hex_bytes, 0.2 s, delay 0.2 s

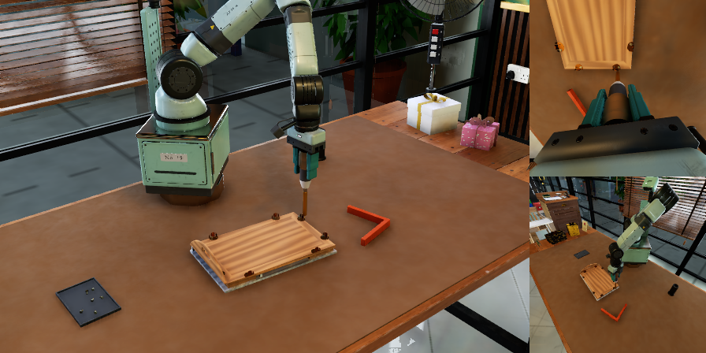R 92 711 1447, -1 100 0, -65 0 76, 37. Camera 875, -1 45 89, 100 2 0

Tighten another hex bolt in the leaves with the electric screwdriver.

81A8137C7800800800FFB
